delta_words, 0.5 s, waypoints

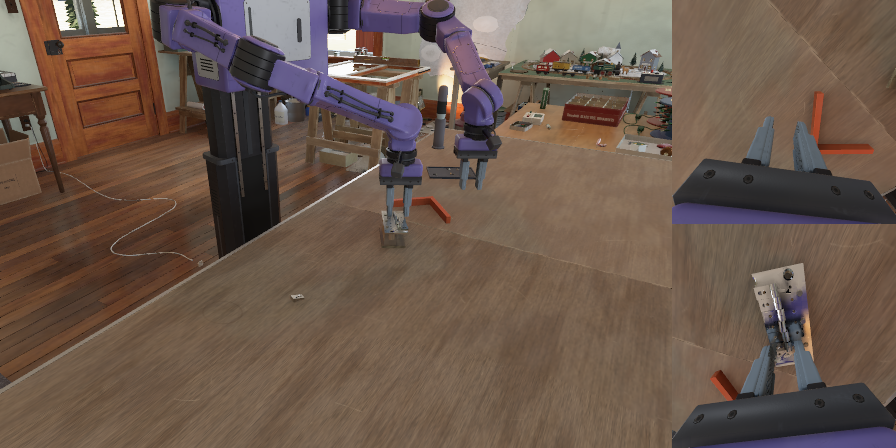R 147 468 1013, 0 100 0, -100 0 2, 29. L 339 432 1093, 0 100 0, -100 0 3, 29. Base. Camera 524, 0 45 89, 100 0 0

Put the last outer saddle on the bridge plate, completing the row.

R left 41 up 26 near 53 tipaway 4 cw 12 tipright 2 L right 0 B500500500
